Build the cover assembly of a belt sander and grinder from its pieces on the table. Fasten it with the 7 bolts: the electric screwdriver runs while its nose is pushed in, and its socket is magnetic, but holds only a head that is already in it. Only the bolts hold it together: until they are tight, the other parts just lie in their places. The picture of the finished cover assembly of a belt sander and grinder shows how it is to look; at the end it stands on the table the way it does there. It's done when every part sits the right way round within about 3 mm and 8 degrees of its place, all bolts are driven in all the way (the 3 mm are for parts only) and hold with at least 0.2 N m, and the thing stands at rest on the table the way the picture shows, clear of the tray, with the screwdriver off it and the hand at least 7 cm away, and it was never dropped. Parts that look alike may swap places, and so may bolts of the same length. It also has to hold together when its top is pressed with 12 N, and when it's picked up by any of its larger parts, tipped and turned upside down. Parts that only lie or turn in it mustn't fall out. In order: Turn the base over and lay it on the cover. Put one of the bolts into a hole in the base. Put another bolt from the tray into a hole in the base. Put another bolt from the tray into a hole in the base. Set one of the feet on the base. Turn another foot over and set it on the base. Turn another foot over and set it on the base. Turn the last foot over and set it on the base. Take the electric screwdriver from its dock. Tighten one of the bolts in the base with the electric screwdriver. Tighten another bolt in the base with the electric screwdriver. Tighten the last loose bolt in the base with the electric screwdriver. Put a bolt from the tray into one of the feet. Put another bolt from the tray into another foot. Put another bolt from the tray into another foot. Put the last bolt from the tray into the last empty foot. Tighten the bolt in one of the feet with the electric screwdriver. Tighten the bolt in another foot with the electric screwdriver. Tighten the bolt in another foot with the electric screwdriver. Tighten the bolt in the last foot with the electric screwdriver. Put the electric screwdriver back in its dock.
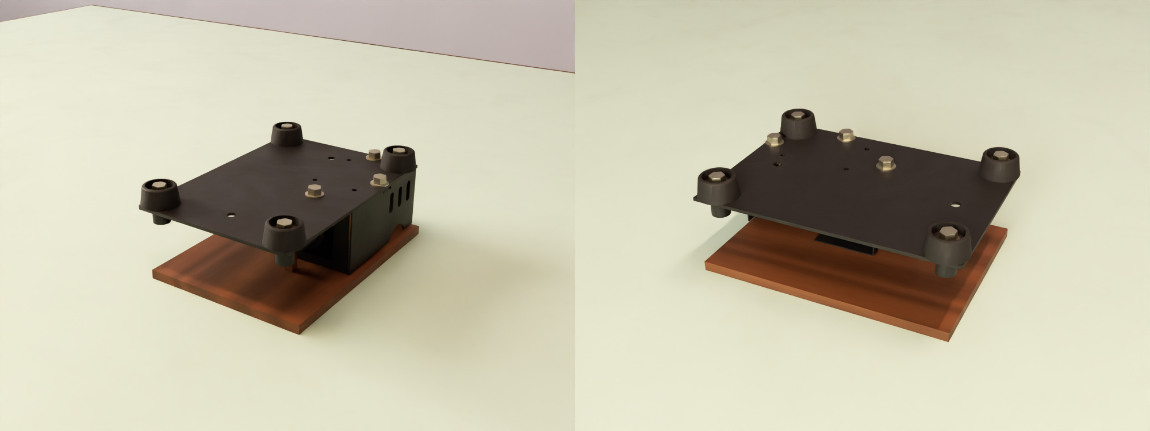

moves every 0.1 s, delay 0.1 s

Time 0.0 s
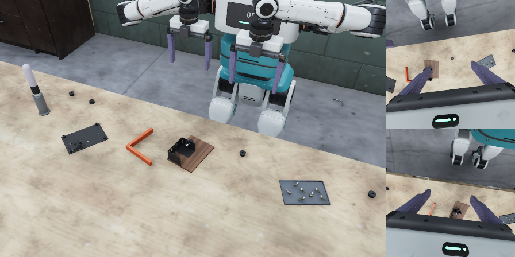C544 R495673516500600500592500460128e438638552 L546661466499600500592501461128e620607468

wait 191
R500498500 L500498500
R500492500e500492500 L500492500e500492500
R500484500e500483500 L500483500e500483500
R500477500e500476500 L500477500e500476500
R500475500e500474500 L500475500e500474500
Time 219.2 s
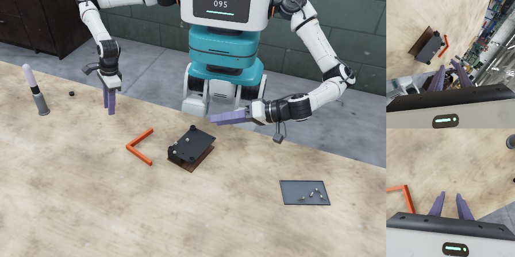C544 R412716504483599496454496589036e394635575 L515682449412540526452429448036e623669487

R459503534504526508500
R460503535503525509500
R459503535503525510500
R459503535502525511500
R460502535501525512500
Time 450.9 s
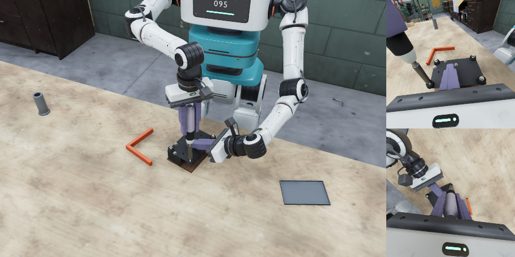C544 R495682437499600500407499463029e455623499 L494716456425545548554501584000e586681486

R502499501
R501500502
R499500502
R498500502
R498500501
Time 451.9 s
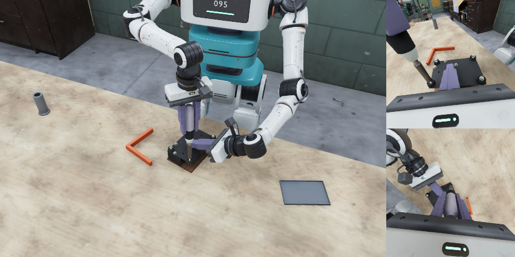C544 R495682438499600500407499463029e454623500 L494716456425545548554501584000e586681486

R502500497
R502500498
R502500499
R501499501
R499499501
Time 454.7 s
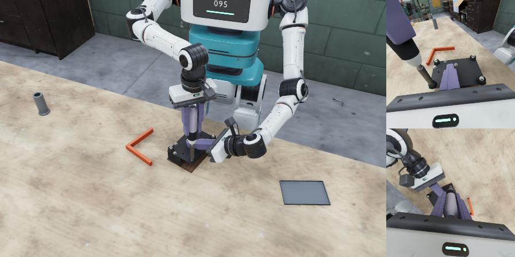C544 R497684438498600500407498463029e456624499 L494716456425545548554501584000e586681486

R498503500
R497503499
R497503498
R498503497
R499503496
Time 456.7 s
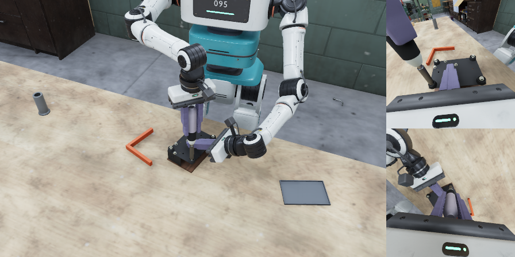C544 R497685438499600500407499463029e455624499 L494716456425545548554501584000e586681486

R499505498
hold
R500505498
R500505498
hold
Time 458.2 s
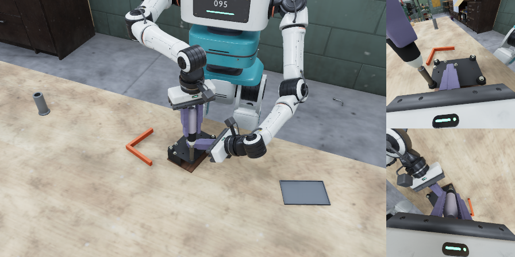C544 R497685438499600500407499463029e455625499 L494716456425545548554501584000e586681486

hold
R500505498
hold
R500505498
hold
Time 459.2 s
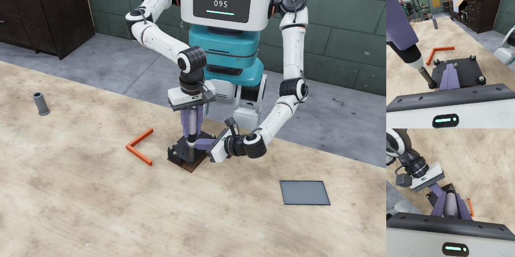C544 R497686438499600500408499462029e455625499 L494716456425545548554501584000e586681486

hold
hold
hold
R500506498
hold
hold
hold
hold
R500506498
hold
hold
R500507498
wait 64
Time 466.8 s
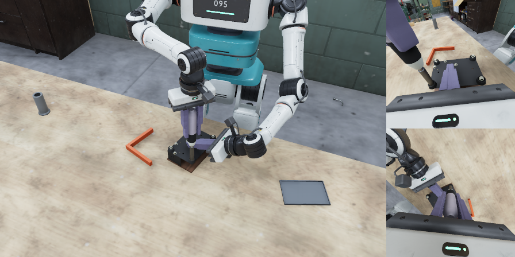C544 R497687438499600500407499463029e456625499 L494716456425545548554501584000e586681486

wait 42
R499505499
R499501499
R499495499
R499490498
R497487500
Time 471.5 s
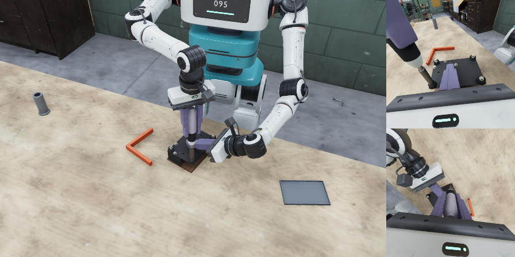C544 R497685438499600500407499463029e455625499 L494716456425545548554501584000e586681486

R490486507
R481491515
R471496523
R467498528
R469499527
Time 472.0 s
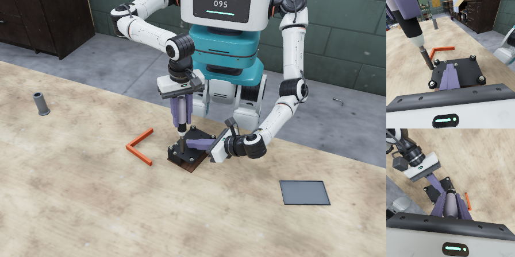C544 R487681446499600499407499463029e444623503 L494716456425545548554501584000e586681486

R475500522
R483500516
R489500510
R494500504
R498500501
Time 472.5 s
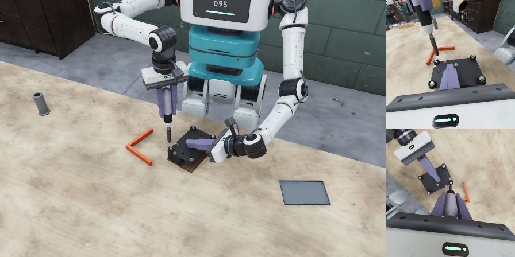C544 R477681455499600500407499463029e428624511 L494716456425545548554501584000e586681486

hold
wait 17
R501500497
R503501492
R504503488
R504503490
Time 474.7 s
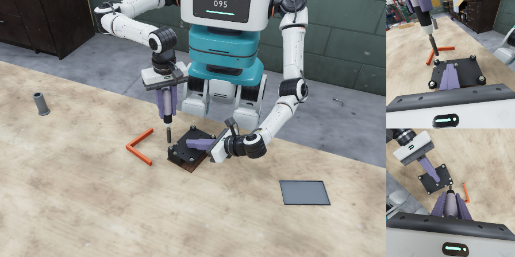C544 R477681454499600500407499463029e429624510 L494716456425545548554501584000e586681486

R502502494
R501502497
R501502498
R500502499
R500502499
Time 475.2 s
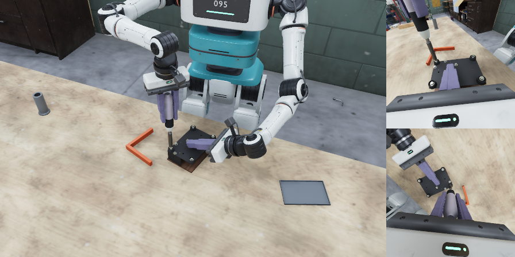C544 R478682451499600500407499463029e432625508 L494716456425545548554501584000e586681486

R500502499
R500502499
R500503500
R500504500
R500505501
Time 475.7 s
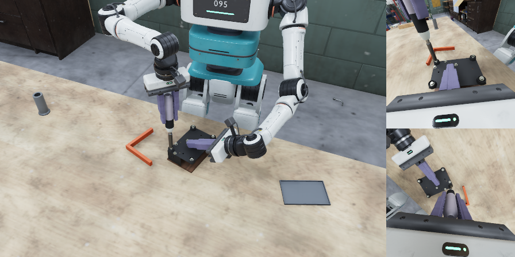C544 R479683451499600500407499463029e432625508 L494716456425545548554501584000e586681486

R500505501
R499505500
R500506500
hold
R501506499
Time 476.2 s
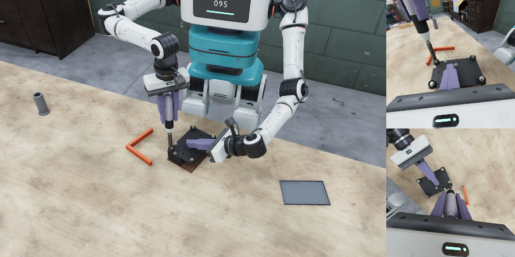C544 R478684451499600500407499463029e432625508 L494716456425545548554501584000e586681486

R499506500
R499505500
hold
hold
hold
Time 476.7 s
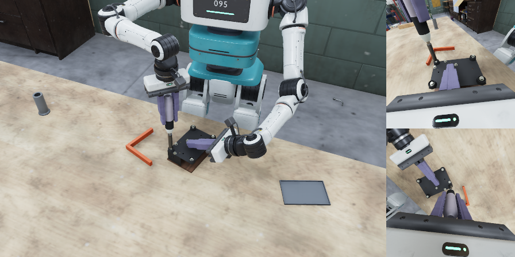C544 R479684451499600500407499463029e432626508 L494716456425545548554501584000e586681486

hold
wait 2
R500504499
hold
R500505498
hold
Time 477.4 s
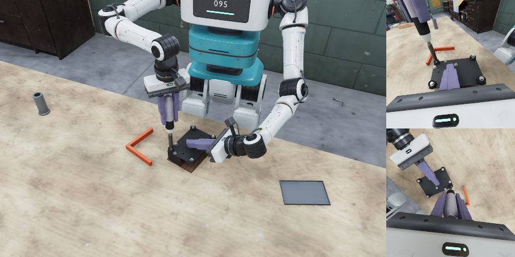C544 R479684451499600500407499463029e432626508 L494716456425545548554501584000e586681486

R500505498
R500505499
hold
hold
hold
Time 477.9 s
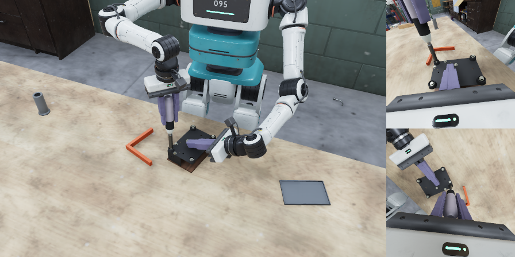C544 R479685451499600500407499463029e432626508 L494716456425545548554501584000e586681486

hold
hold
hold
R500505498
R500506498
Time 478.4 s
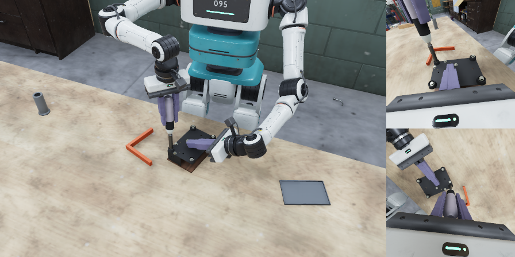C544 R479685451499600501407499463029e432626508 L494716456425545548554501584000e586681486

R500506498
hold
hold
R500505499
hold
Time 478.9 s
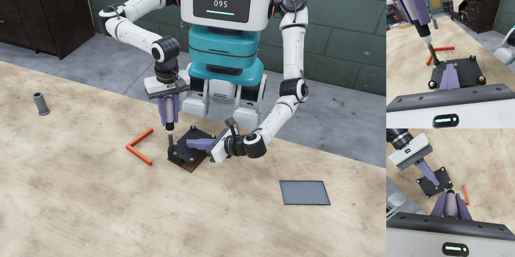C544 R479685451499600501407499463029e433626508 L494716456425545548554501584000e586681486

R500505499
hold
R499506499
hold
hold
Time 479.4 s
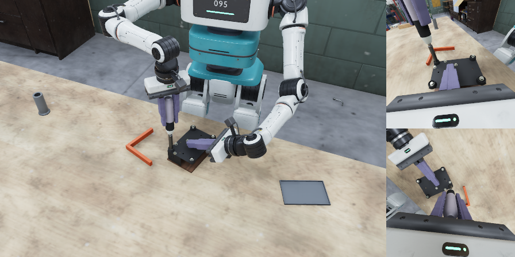C544 R479686451499600500407499463029e432626508 L494716456425545548554501584000e586681486

R500505499
hold
hold
R500505499
R499506499
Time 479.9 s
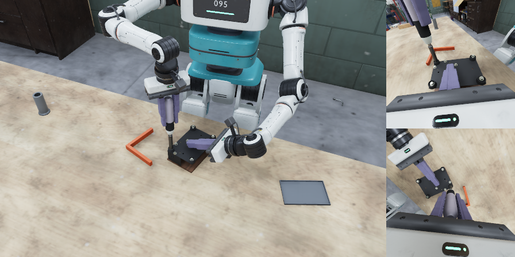C544 R479686451499600500407499463029e432627508 L494716456425545548554501584000e586681486

hold
hold
R500505498
hold
hold
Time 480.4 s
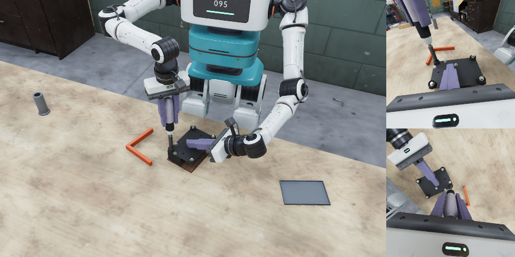C544 R479686451499600501407499463029e432627508 L494716456425545548554501584000e586681486

R500506499
hold
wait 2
R499506498
hold
R500506499
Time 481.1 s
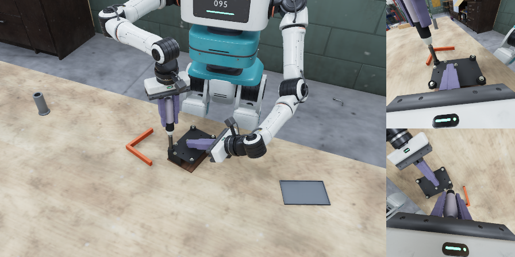C544 R479687451499600501407499463029e432627508 L494716456425545548554501584000e586681486

hold
hold
hold
hold
hold
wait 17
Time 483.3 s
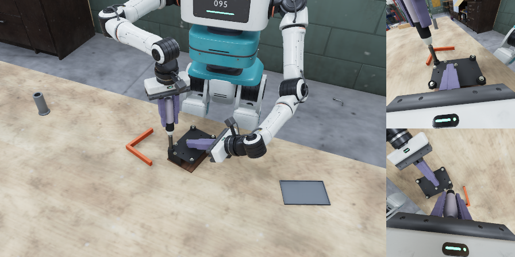C544 R479687451499600500407499463029e432627508 L494716456425545548554501584000e586681486

hold
hold
hold
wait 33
R500503498
R500497498
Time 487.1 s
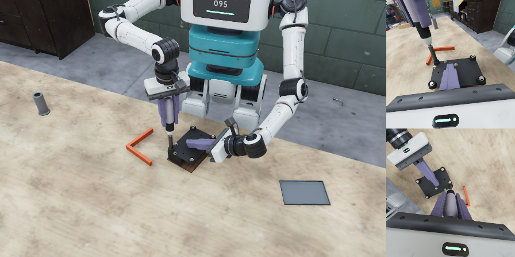C544 R479687451499600500407499463029e432627508 L494716456425545548554501584000e586681486

R500491498
R500486500
R504482508
R512490524
R520497537
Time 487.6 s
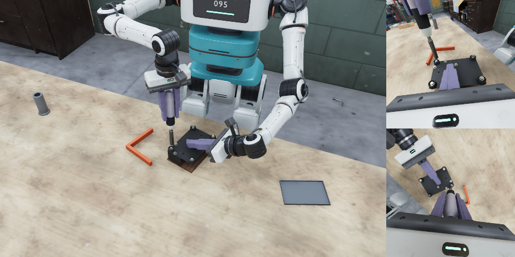C544 R479681452499600500407499463029e431624509 L494716456425545548554501584000e586681486

R524499543501500500500
R525499544502500500500
R523500543
R519500537
R514500527
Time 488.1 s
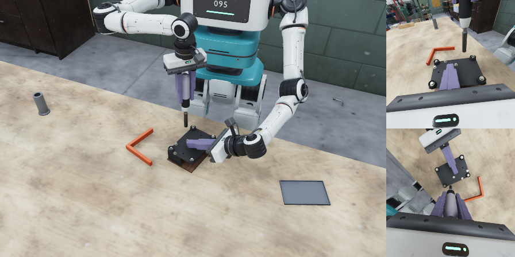C544 R492680476499600500407499463029e428625511 L494716456425545548554501584000e586681486

R509500515
R504500506
hold
hold
hold
hold
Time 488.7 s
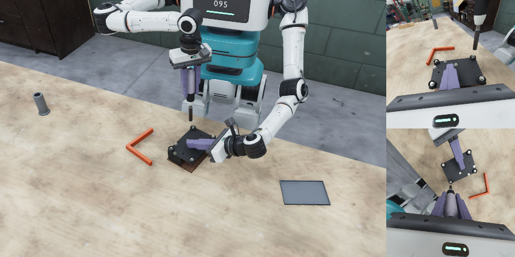C544 R496680482499600501407499463029e428625511 L494716456425545548554501584000e586681486

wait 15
R501500498
R504501493
R506502489
R505503489
R503502492
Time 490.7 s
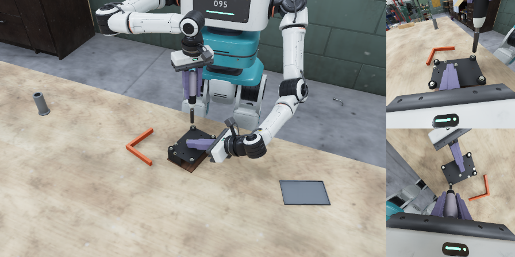C544 R497681479499600501407499463029e430625510 L494716456425545548554501584000e586681486

R502502496
R501502498
R500502499
R500502499
R500502499
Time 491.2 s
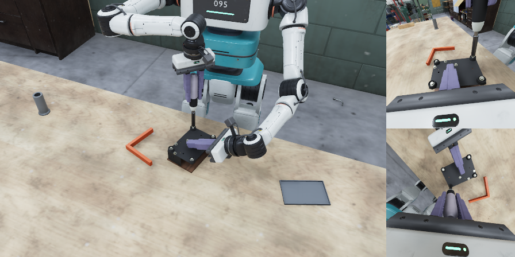C544 R498683478499600501407499463029e431626509 L494716456425545548554501584000e586681486

R500502500
R500502500
R499502500
R499504499
R499505499
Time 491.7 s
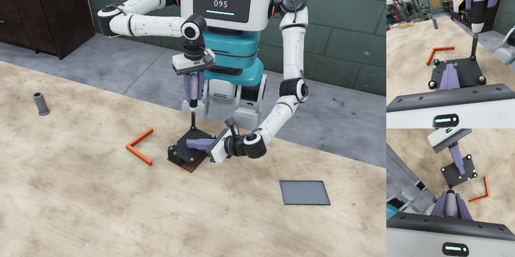C544 R498683478499600500407499463029e431626509 L494716456425545548554501584000e586681486

hold
R499504500
R500505501
hold
R500505499
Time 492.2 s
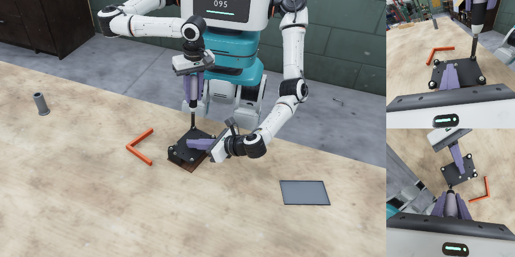C544 R498684478499600501407499463029e431627509 L494716456425545548554501584000e586681486

R499506499
hold
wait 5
R498505500
R498506500
R498506499
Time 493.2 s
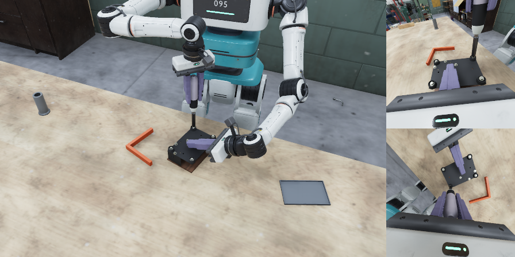C544 R498684478500600500407500463029e431627509 L494716456425545548554501584000e586681486

R498506498
R497507498
hold
hold
hold
